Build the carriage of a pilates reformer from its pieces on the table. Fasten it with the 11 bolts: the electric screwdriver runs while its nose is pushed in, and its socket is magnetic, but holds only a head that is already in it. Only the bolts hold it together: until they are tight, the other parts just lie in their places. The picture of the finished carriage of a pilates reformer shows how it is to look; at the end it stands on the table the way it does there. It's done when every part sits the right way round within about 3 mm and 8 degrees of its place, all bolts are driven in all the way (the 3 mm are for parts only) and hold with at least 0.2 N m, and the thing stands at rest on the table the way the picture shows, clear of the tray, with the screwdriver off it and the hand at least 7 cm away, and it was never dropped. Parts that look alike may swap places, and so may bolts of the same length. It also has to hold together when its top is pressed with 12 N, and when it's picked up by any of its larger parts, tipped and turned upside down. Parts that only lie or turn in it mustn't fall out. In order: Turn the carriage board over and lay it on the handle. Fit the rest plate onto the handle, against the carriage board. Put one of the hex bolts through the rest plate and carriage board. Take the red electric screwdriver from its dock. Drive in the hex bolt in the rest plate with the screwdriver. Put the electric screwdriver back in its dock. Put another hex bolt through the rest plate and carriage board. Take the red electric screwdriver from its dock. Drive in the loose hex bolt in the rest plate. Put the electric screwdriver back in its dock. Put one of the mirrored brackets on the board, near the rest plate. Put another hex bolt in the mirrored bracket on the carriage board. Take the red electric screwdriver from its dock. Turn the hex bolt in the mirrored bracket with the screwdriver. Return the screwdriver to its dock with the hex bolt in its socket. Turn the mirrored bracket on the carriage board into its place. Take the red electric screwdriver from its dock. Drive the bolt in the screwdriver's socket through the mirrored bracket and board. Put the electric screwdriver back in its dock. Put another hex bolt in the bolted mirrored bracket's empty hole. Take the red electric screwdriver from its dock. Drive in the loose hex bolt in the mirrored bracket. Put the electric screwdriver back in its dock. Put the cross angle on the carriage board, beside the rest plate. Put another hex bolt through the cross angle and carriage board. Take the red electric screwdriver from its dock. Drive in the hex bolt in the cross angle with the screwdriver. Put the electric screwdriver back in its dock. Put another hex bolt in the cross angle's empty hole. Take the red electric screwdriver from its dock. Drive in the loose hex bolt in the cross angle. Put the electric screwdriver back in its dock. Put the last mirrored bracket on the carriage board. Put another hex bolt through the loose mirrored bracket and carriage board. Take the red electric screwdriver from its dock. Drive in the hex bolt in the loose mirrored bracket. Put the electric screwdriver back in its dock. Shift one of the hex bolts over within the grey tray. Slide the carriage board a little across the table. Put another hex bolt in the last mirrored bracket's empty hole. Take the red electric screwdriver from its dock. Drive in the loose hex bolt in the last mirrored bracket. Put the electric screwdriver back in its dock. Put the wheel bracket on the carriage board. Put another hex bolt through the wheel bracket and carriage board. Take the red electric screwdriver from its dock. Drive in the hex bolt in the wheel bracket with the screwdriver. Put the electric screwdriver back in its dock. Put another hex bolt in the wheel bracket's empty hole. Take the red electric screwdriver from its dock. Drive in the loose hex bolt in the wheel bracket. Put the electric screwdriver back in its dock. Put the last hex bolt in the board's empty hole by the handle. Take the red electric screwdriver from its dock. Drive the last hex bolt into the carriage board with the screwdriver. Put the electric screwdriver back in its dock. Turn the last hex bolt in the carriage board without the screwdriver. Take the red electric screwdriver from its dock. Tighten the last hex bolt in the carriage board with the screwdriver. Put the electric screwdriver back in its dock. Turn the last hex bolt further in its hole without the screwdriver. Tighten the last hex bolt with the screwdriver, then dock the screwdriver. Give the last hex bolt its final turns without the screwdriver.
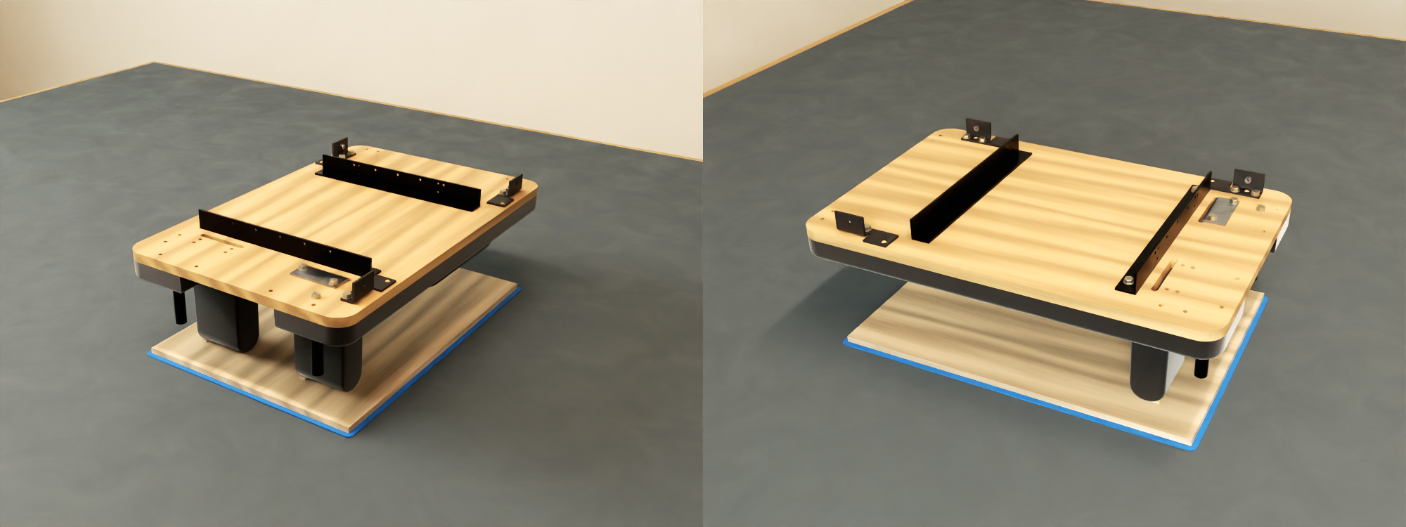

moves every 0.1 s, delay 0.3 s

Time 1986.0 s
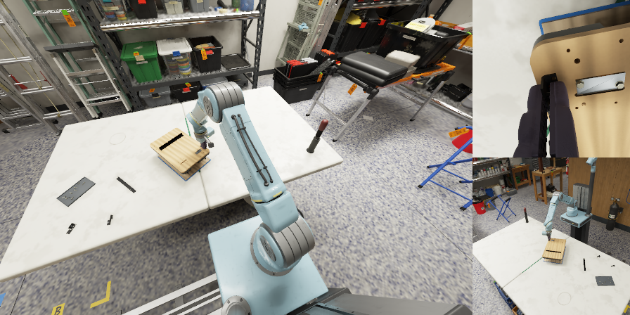C552 R457665400500600499437500422004e493562350

hold
hold
R499501500
R499503500
R500504500
R500500500
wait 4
